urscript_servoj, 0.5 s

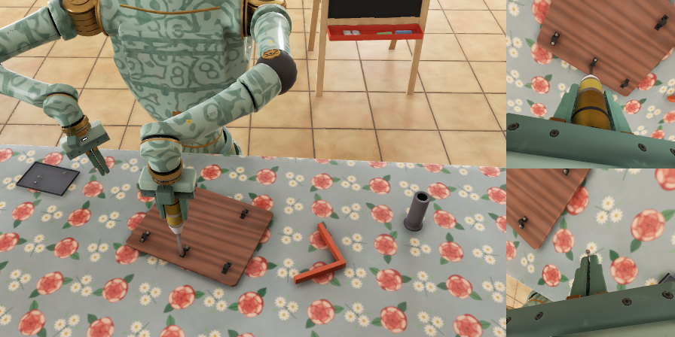R joints 85 61 -92 134 89 -73 -117, 400 -167 95, 17 34 -93, 54 -81 -20, 2. L joints 109 12 -104 67 131 -97 82, 597 70 173, 1 0 -100, 0 100 0, 37. Torso joints 261. Base. Camera 1279 308 1012, -70 -6 -71, -8 100 -1
servoj([1.4783, 1.0730, -1.6109, 2.3302, 1.5501, -1.2677, -2.0461]) # right
rq_move(251) # right
servoj([1.9028, 0.2150, -1.8172, 1.1671, 2.2872, -1.6979, 1.4339]) # left
rq_move(170) # left
set_torso([0.261])
set_base([0.000, 0.000, 0.0000])

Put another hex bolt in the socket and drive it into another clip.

servoj([1.3656, 0.7763, -1.5849, 2.2074, 1.2374, -1.0939, -2.3639]) # right
rq_move(255) # right
servoj([1.9005, 0.2146, -1.8185, 1.1664, 2.2841, -1.6966, 1.4330]) # left
rq_move(193) # left
set_base([0.000, 0.000, 0.0001])
